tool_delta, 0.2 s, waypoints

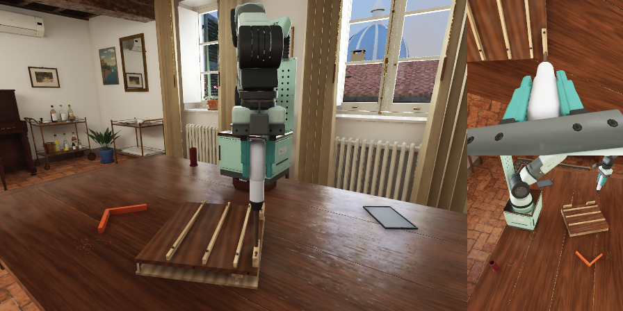R 45 149 475, 0 100 2, 100 0 -3, 34. Camera 406, 0 24 97, 100 1 0

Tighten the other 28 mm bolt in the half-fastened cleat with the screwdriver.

R500500500500500500466
